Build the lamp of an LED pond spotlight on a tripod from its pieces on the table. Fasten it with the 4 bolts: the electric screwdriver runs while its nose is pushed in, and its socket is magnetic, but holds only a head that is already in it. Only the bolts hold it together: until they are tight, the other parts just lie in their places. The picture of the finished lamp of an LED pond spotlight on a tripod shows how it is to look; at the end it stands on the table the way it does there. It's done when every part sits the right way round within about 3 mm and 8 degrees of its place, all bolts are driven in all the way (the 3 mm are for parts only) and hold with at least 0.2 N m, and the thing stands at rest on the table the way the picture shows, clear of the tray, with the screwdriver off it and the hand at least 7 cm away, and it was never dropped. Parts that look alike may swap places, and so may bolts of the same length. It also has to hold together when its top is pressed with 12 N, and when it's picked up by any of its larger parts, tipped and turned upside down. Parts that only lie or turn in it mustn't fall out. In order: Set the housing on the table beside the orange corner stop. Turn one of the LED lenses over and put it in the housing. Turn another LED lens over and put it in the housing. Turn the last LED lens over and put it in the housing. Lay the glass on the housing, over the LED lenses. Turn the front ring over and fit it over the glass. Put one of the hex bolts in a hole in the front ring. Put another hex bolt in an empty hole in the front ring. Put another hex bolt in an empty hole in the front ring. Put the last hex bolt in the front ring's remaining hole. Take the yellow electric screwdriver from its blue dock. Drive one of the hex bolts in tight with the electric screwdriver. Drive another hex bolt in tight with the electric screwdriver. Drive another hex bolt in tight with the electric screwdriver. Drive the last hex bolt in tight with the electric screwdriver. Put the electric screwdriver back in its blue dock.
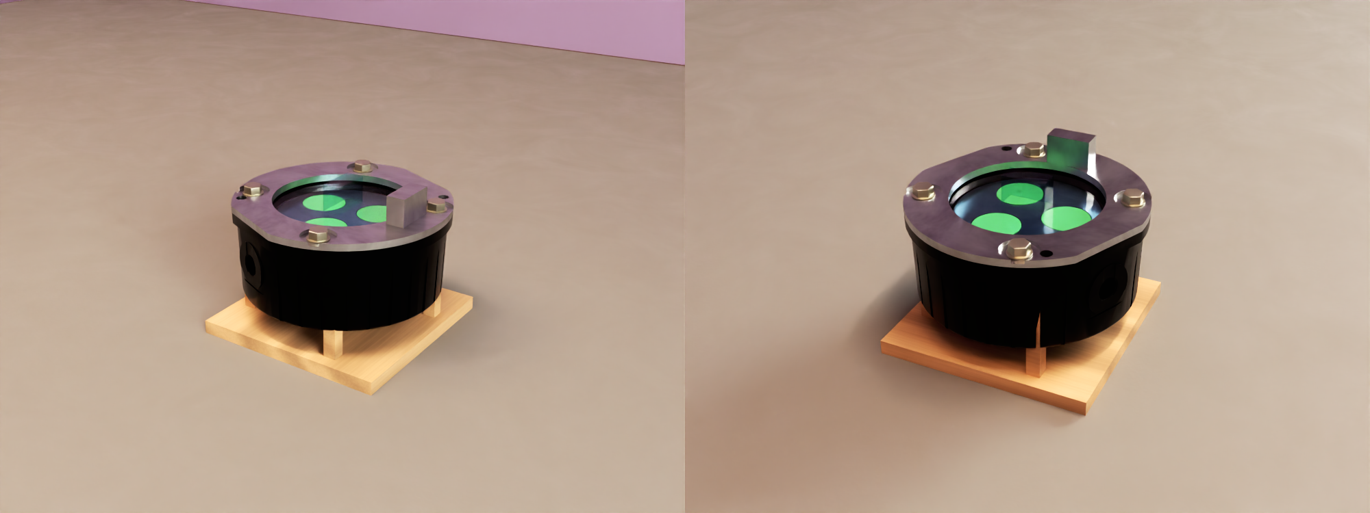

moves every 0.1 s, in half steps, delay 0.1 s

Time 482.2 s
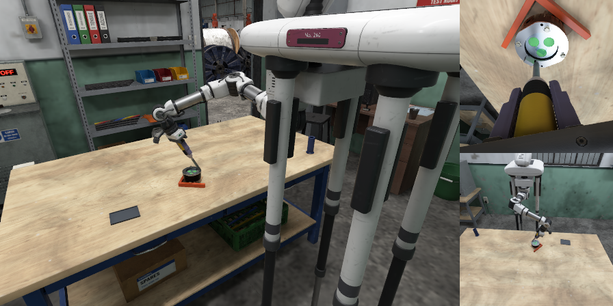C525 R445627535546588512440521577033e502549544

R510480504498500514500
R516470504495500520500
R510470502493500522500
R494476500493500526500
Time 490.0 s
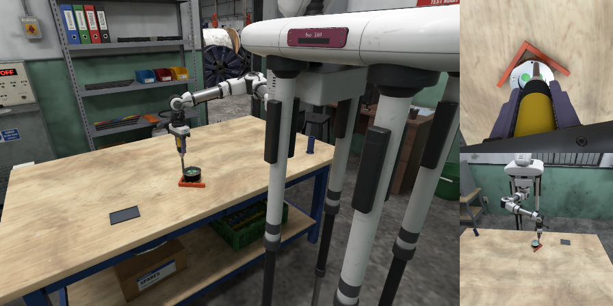C525 R438624534500600499435500576033e525551553

hold
R500524500
hold
R500526502
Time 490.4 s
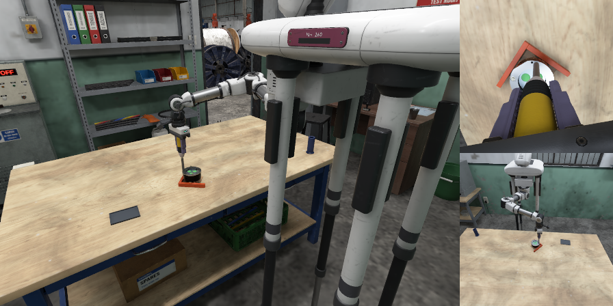C525 R438624534500600499435500576033e525551553

hold
hold
hold
hold
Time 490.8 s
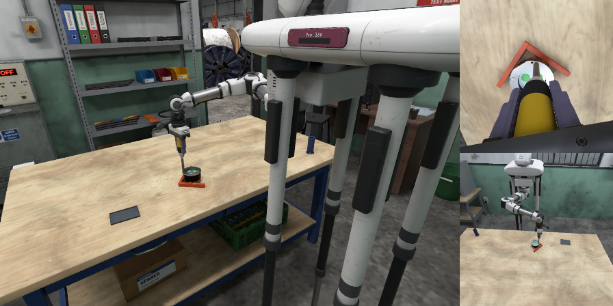C525 R438624534500600499435500576033e525551553

hold
hold
R502526502
hold
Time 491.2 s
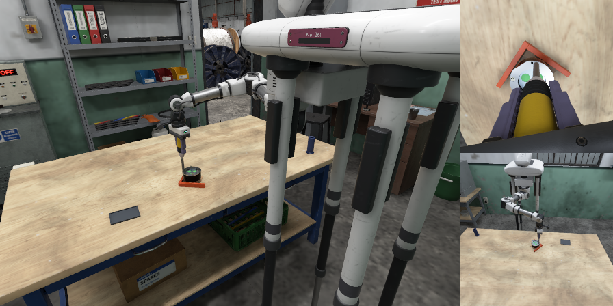C525 R438625534500600499435500576033e525551553

hold
hold
hold
hold
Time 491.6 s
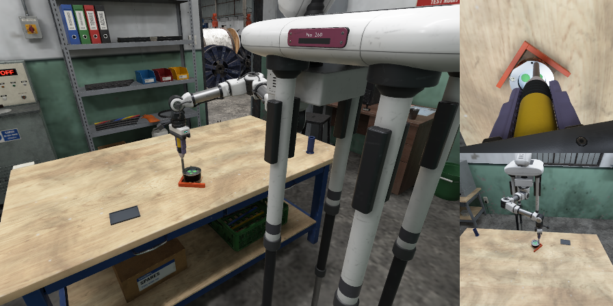C525 R438625534500600499435500576033e525551553

R500526502
hold
hold
hold
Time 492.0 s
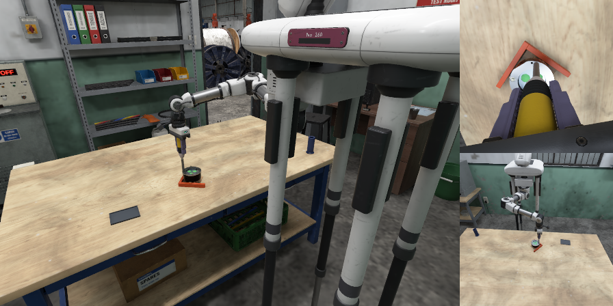C525 R438625534500600499435500576033e525551553

hold
R502526502
hold
hold
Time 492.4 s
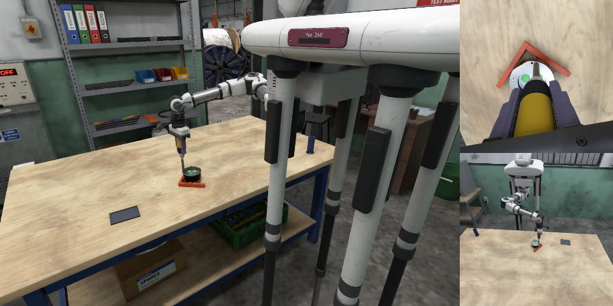C525 R438625534500600499435500576033e525551553

R500526502
hold
hold
hold
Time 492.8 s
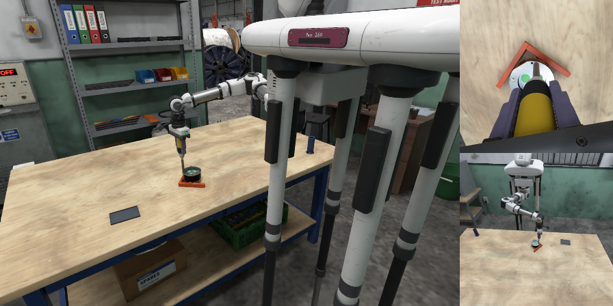C525 R438625534500600500435500576033e525551553

hold
Re498490498
hold
R502526502
R512524504498500512500
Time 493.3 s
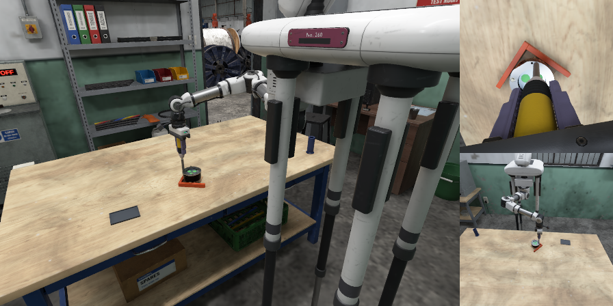C525 R438625534500600500435500576033e525549553

R526522509493500528500
R534522511489500538500
R534522511489500538500
R532522511491500538500
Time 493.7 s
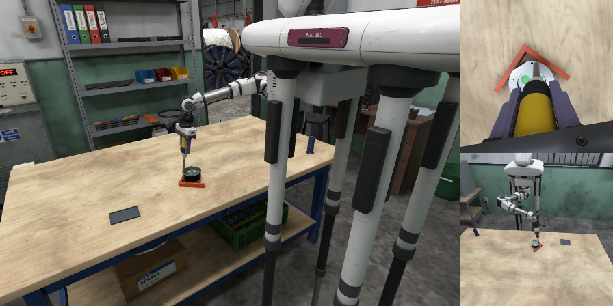C525 R443626535479598494436491576033e546554556

R532520509491500536500
R526516509493502530500
R520510507495502520500
R508498504500500506500
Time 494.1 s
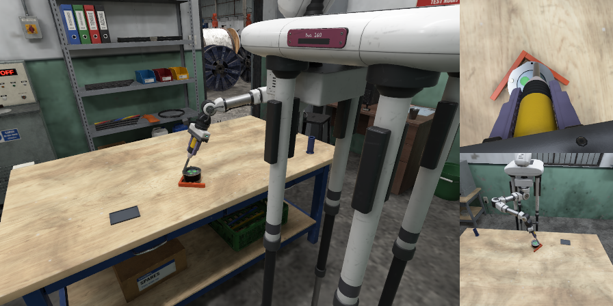C525 R449627537457589489440480577033e563561554

R498486500502500492500
R488476498504500484500
R484472498507500480500
R488474508507500476500
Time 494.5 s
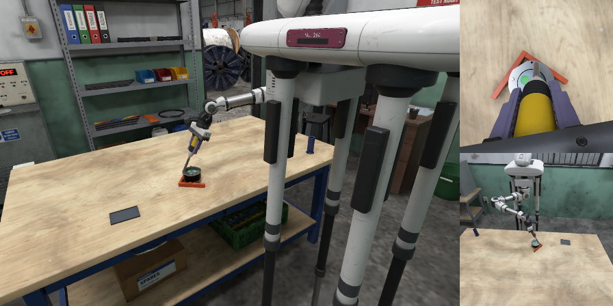C525 R449624537461591490439482577033e559556555

R493476522507500472500
R495482530509500470500
R495488530509500472500
R497496528507500472500
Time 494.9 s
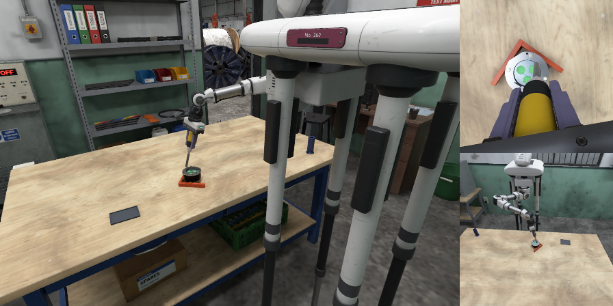C525 R448620541478597494436490576033e549549555

R497500526507500474500
R497502520507500480500
R500502514504500486500
R500500508
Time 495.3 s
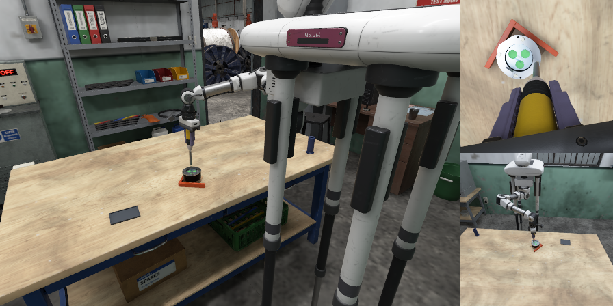C525 R447620546497600499435498576033e538545554

hold
hold
hold
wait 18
R498502498
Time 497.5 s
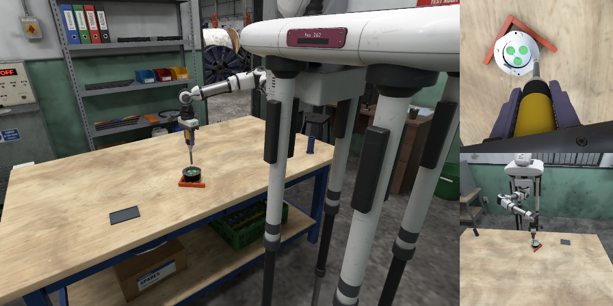C525 R447620547499600500435500576033e536545554

R496504496
R494506494
R494504496
R496502498
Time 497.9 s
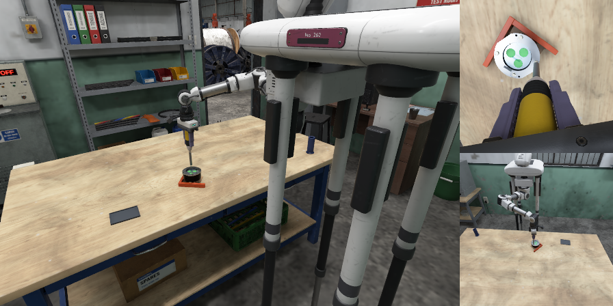C525 R446621546499600500435500576033e535545554

hold
R500498498
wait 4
R500500500
R500502500
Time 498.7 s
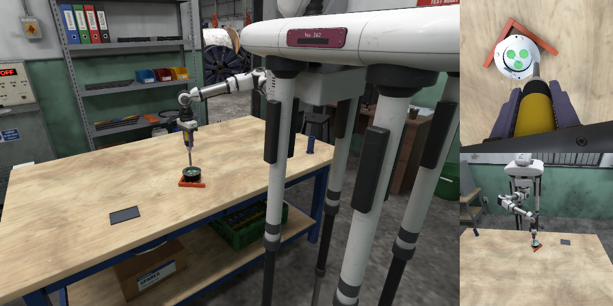C525 R445622546499600500435500576033e534546554

R500504500
R500504500
R500504500
R500506500
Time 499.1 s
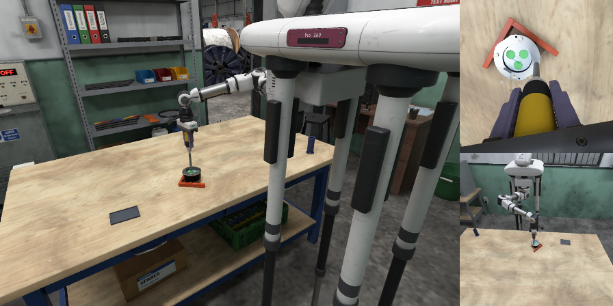C525 R445622546500600500435500576033e534546554

hold
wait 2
R500506500
hold
hold
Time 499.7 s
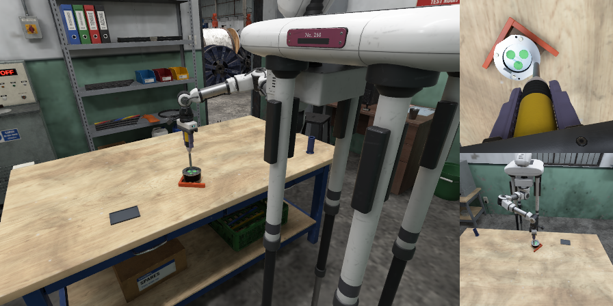C525 R445623546500600500435500576033e534546554

hold
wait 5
R500510500
R500516500
R500518500
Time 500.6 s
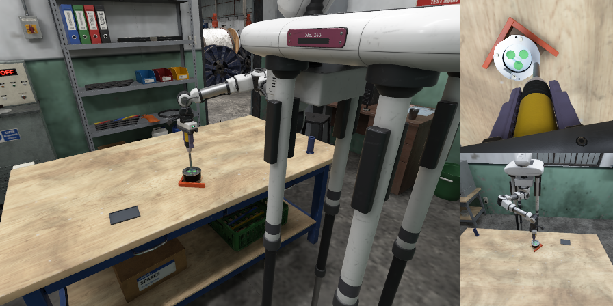C525 R446623546500600500435500576033e534547554

R500518502
R502516502
R502518502
R502520500
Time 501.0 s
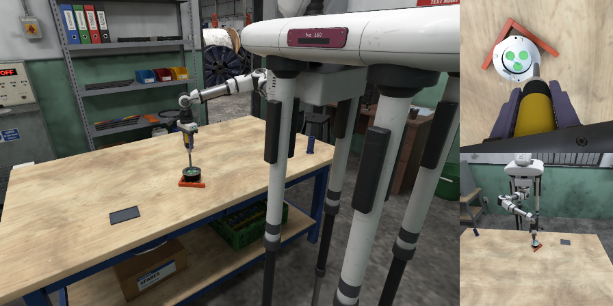C525 R445624546499600500435500576033e534547554

R502522500
R500524502
R500524502
hold
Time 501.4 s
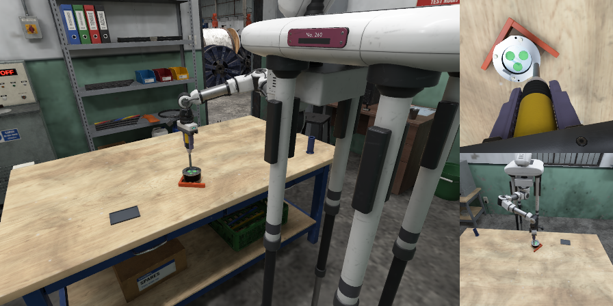C525 R445624546499600500435500576033e534547554

R502524502
R502526502
R502526502500502500500
hold
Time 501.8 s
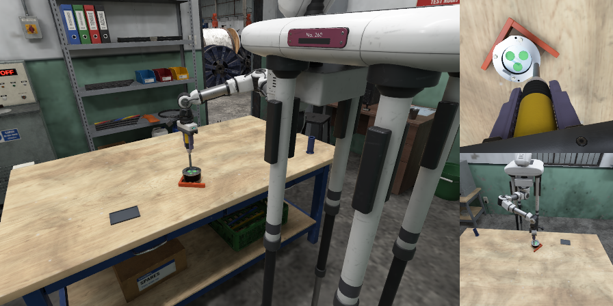C525 R445625546499600500435500576033e534548554

hold
hold
hold
hold
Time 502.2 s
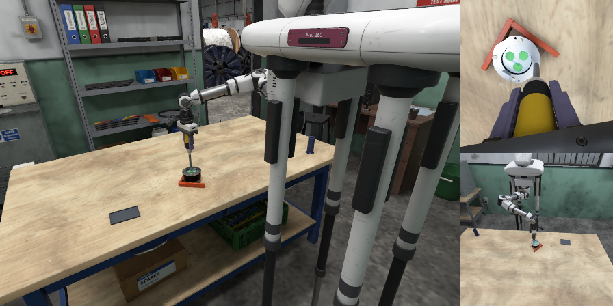C525 R445625546499600500436500576033e534548554

hold
R502526502
hold
hold
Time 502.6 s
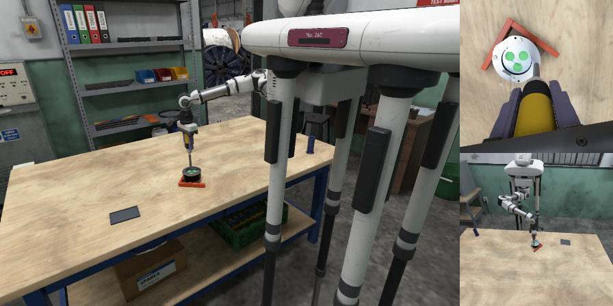C525 R445625546499600500436500576033e534548554

hold
hold
R502526500
hold
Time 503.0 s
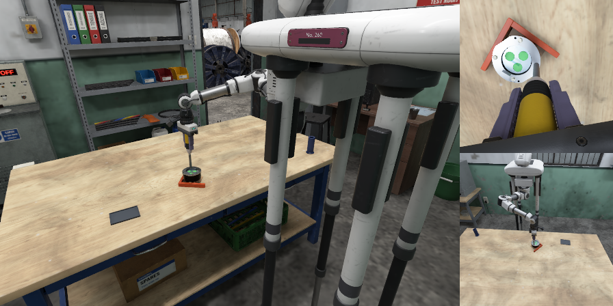C525 R445625546499600500436500576033e534548554

hold
hold
R502526502
hold
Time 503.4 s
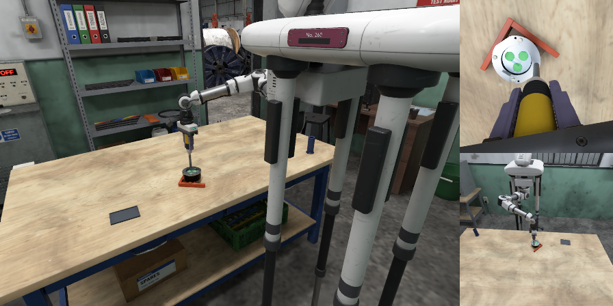C525 R445625546499600500435499576033e534548554

hold
hold
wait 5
R502526500
R504524490514500502500
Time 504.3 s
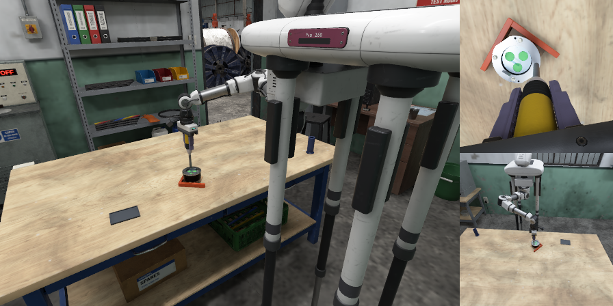C525 R445625546499600500436499576033e534548554

R507522476530500507500
R509522470536500509500
R509522470538500509500
R509522470538500509500
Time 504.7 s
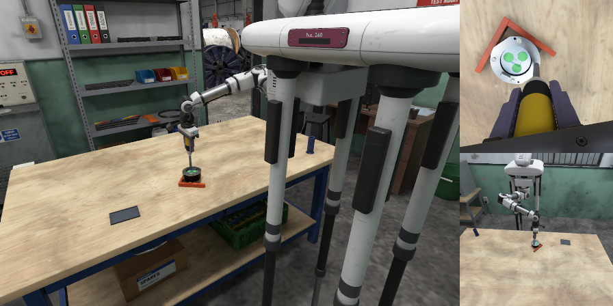C525 R447626540494598521436480574033e532540552

R507520472536500509500
R507516478528500507500
R504510484520500505500e476512497
R502498494506500500500e502526508
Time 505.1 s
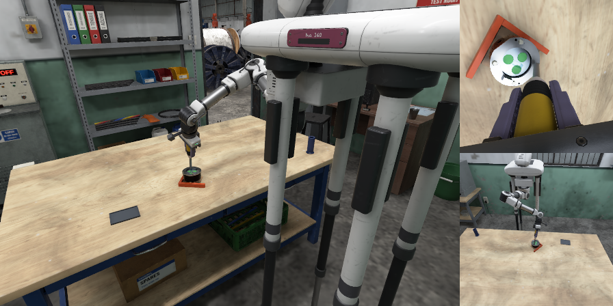C525 R448627534488589544438459566033e525537550

R500484506492500498500
R498476516482500497500
R498472516480500495500
R500474502476500493500
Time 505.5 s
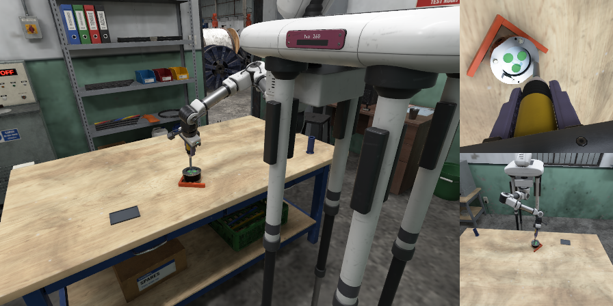C525 R448625535489591540437463568033e529539551

R506478484472500493500
R509484474470500493500
R511490474472500491500
R511496476472500491500
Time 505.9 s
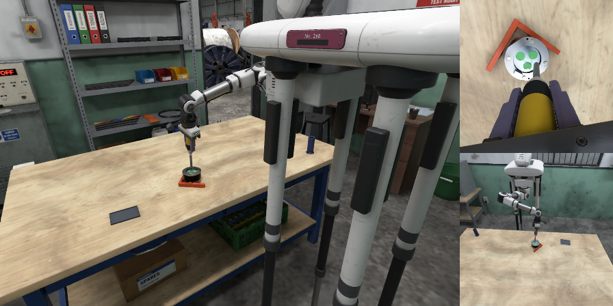C525 R449620533494598521436480574033e534540552

R511502478474500493500
R508504484480500495500
R504502490486500498500
R500500494494500498500
